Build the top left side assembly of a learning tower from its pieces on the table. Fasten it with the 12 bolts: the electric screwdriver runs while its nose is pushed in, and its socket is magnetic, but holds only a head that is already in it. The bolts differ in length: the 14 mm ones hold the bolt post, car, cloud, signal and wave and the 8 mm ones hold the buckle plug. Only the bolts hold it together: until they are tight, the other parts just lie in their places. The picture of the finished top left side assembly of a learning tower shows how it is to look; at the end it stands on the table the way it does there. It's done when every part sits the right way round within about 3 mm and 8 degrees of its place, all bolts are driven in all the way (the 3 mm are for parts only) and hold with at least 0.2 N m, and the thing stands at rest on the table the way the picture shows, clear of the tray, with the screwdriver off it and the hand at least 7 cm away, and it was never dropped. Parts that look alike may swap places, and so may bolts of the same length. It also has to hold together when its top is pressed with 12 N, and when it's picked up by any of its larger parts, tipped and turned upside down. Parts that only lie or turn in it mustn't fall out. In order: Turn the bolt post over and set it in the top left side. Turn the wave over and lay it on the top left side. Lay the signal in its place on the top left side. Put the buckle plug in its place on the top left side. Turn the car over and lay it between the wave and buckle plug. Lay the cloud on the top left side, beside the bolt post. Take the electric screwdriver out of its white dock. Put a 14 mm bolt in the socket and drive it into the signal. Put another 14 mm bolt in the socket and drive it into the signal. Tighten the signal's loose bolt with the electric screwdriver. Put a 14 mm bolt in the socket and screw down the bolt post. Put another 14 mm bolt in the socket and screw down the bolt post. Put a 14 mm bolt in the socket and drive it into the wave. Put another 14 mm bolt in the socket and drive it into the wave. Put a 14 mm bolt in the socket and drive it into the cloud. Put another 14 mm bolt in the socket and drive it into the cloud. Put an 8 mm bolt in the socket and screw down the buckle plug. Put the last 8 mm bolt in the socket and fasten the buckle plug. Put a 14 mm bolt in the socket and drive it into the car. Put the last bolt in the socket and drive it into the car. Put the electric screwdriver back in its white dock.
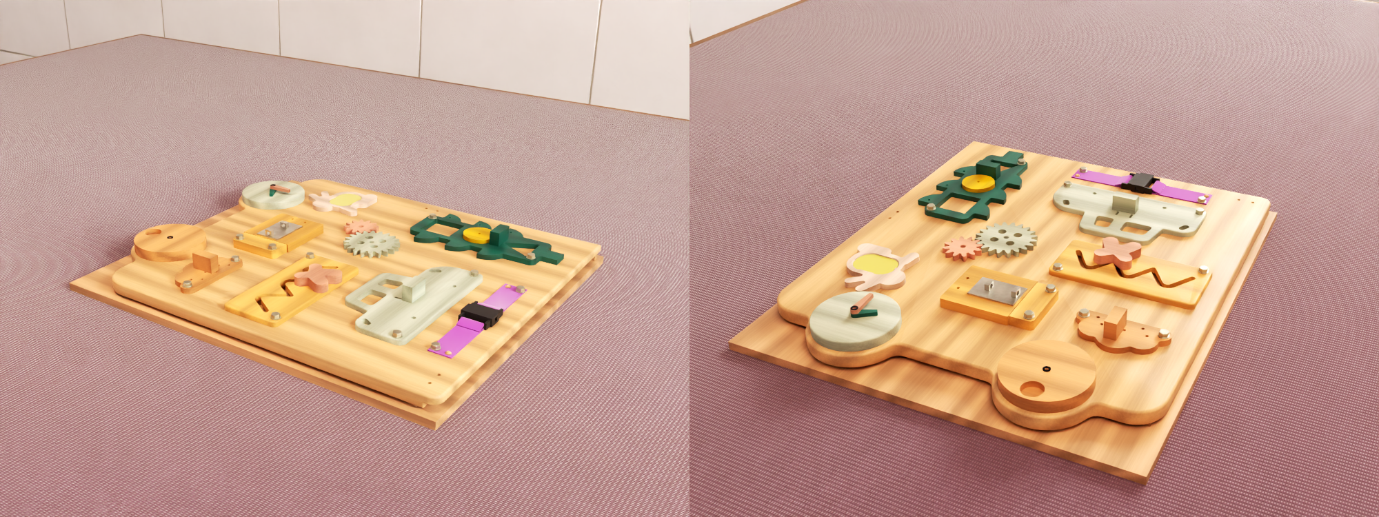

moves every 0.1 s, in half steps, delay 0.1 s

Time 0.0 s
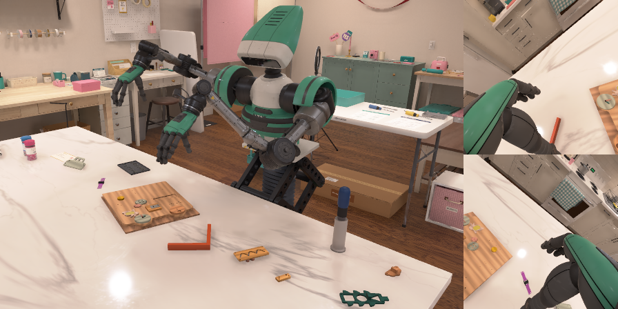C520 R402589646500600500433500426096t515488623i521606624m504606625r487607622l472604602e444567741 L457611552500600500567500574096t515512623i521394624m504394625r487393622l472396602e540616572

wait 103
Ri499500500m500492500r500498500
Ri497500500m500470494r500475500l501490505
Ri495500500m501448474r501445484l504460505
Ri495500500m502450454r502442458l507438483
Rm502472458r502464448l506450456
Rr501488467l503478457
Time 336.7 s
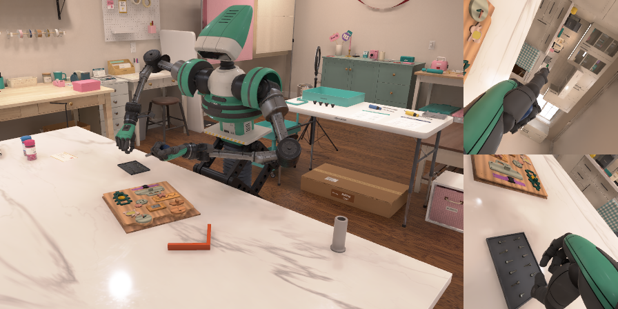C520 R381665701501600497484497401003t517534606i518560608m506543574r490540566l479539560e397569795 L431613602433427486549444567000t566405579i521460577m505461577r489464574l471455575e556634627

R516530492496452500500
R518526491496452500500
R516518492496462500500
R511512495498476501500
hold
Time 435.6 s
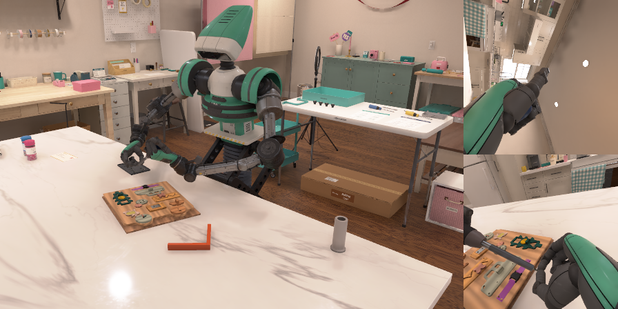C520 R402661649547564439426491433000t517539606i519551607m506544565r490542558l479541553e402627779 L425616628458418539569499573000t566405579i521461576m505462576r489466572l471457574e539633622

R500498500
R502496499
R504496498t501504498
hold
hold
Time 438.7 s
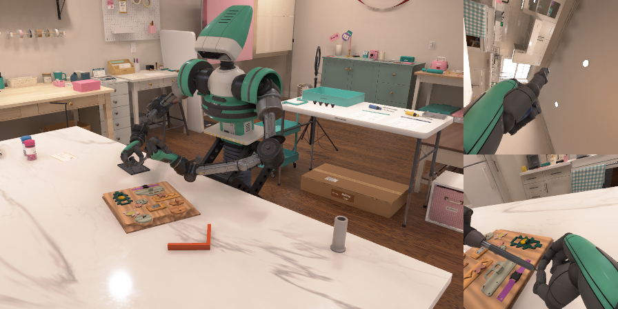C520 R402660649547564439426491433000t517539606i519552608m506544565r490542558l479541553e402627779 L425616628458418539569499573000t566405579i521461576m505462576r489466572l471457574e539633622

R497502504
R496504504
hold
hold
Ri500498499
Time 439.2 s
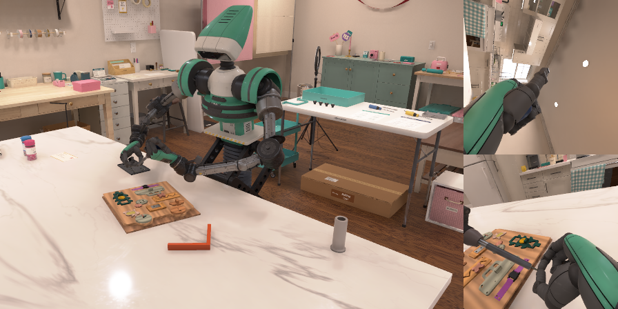C520 R401661649547564439426491433000t517540606i519551607m506544565r490542558l479541553e402627780 L425616628458418539569499573000t566405579i521461576m505462576r489466572l471457574e539633622

hold
hold
hold
hold
hold
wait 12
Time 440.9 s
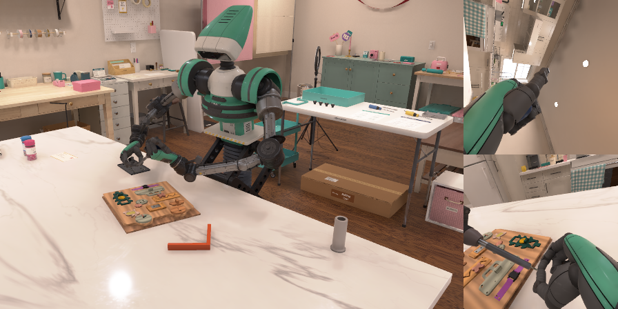C520 R401661649547564439426491433000t517540606i519551607m506544565r490542558l479541553e402627780 L425616628458418539569499573000t566405579i521461576m505462576r489466572l471457574e539633622

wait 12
R498500501
R497502504
R495504507
R493508508i501497499
R493510508
R494508510
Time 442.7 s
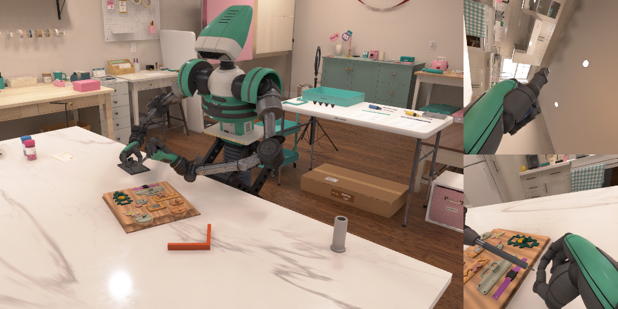C520 R400662650547564439426491433000t517540606i519550607m506544565r490542558l479541553e402626780 L425616628458418539569499573000t566405579i521461576m505462576r489466572l471457574e539633622

R495506507
R496504504
hold
hold
hold
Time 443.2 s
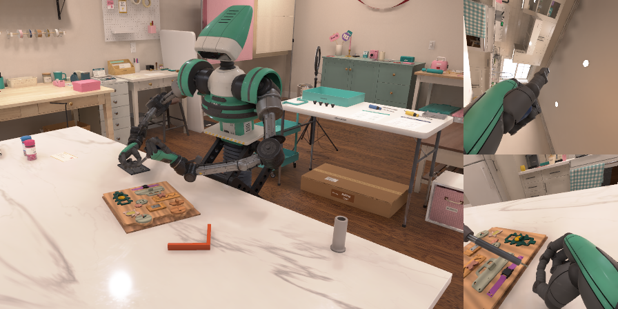C520 R399664652547564439426491433000t518540606i520550607m506544565r490542558l479541553e401625781 L425616628458418539569499573000t566405579i521461576m505462576r489466572l471457574e539633622

hold
hold
hold
hold
hold
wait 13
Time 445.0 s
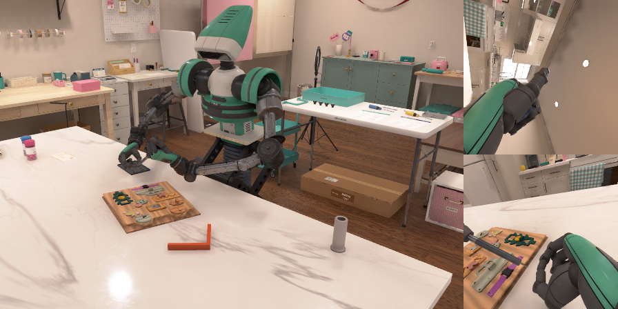C520 R399664652547564439426491433000t518540606i520550607m506544565r490542558l479541553e401625781 L425616628458418539569499573000t566405579i521461576m505462576r489466572l471457574e539633622

hold
Rt500503499i500498499m500500501r500500501
Rt500500499i499502500m500499504r500499503l500500502
Rt500497500i499507501m500499507r500498507l501498505
Rt500496501i499508501m500499507l500499503
Ri499506501m500500505r500500504
Rr500500502l500500502
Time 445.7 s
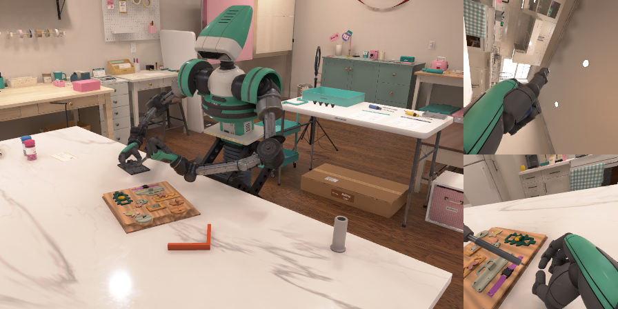C520 R399664652547564439426491433000t517537606i519557608m506543573r490540565l479540557e401625781 L425616628458418539569499573000t566405579i521461576m505462576r489466572l471457574e539633622

Rt500497500i499503500l500500502
hold
Rl500500501
Rl500499501
L504496498
L506492495
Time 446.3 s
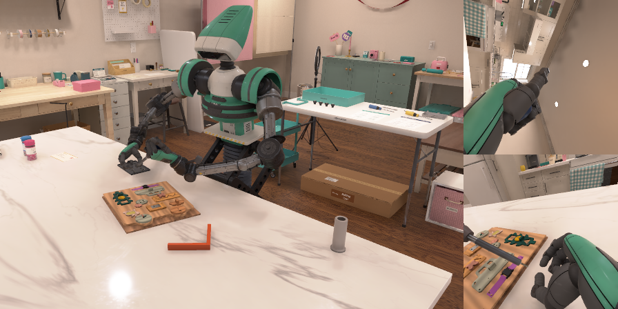C520 R399664652547564439426491433003t517534606i518560608m506543574r490540566l478539559e401625781 L425616628458418539569499573000t566405579i521461576m505462576r489466572l471457574e539633622

L507486488499498498500
L506478481497496495500
R496502504 L498474474494490487500
R487504513 L480472470489482478500
R476506519501498502500 L463476467487476469500e509486491
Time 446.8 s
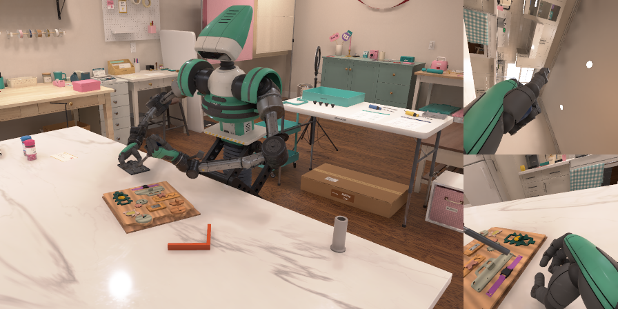C520 R397664653547564439426491433003t517534606i518560608m506543574r490540566l478539559e401623782 L424611622447424539563496578000t566405579i521461576m505462576r489466572l471457574e543630619

R466508517503496505500 L452478466485472465500
R463504498505494515500 L446482462484470463500m501499493
R468498467506492526500 L440488460483470461500e477506503
R478490437510488533500 L438492460483470461500r500499494
R485484416513484540500 L436496456483470461500e453488490
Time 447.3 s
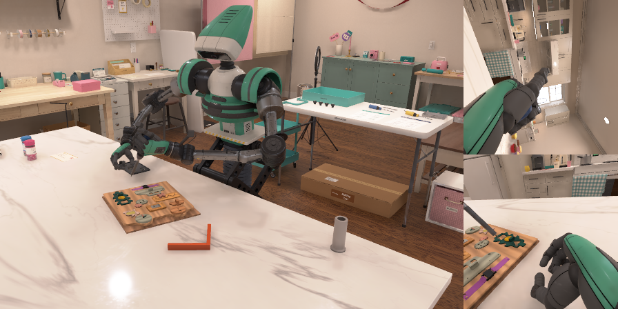C520 R389666650541572444432484429003t517534606i518560608m506543574r490540566l478539559e397620779 L410608612420449531540492591000t566405579i521461576m505462575r489466571l471457574e541629619

R490480407513484545500 L433504455483470461500
R489480405513484545500 L429506451483468461500l500501498
R489482405512484543500 L430514450486470462500
R489482405511484544500 L435520450487472464500
R489482410511484544500 L446528458488476470500
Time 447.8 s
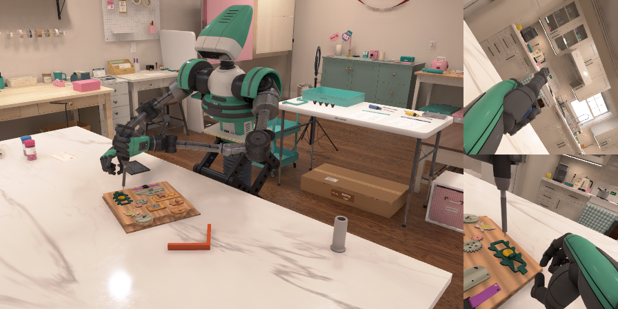C520 R386662625516590459454470417003t517534606i518560608m506543574r490540566l478539559e394626753 L391612598402482512513497599000t566405579i521461576m505462575r489467571l471458573e525624615

R490484416511486541500 L463534471491484478500e453482501
R493488432510490533500 L481536485496490487500
R497492453505492524500 L493528495
R500494473503496514500 L500518500l500500498
R500496491
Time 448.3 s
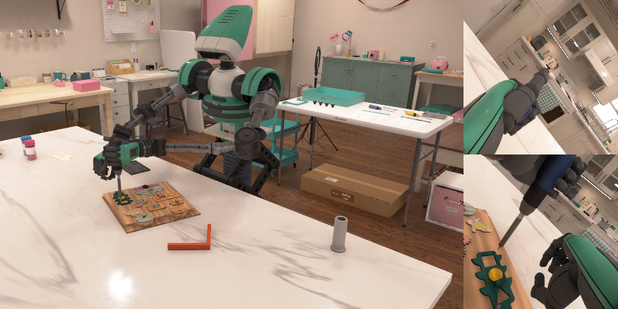C520 R383659607492594467474466410003t517534606i518560608m506543574r490540566l478539559e395623730 L384621592400495502502501600000t566405579i521461576m505462575r489467571l472458573e515621616

L501498502500498496500
L498498501
L498498501499500498500
hold
hold
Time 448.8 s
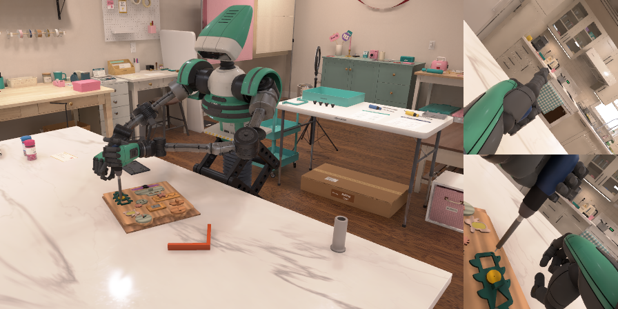C520 R383659606491594467474465410003t517534606i518560608m506543574r490540566l478539559e395623730 L384621592400496502502501600000t566405579i521461576m505462575r489467571l472458573e515621616

hold
hold
hold
hold
hold
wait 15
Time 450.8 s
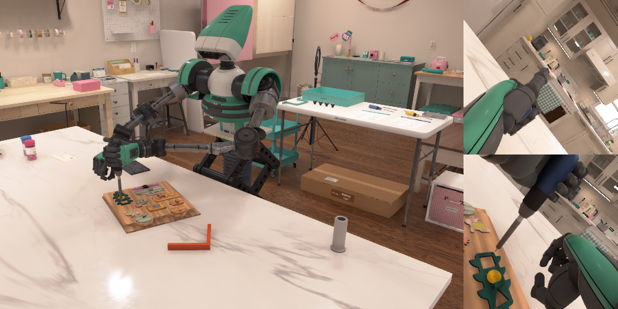C520 R383659606491594467474465410003t517534606i518560608m506543574r490540566l478539559e395624730 L384621592400496502502501600000t566405579i521461576m505462575r489467571l472458573e515621616

hold
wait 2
L503500501
L504504500
L504508500
L503508501
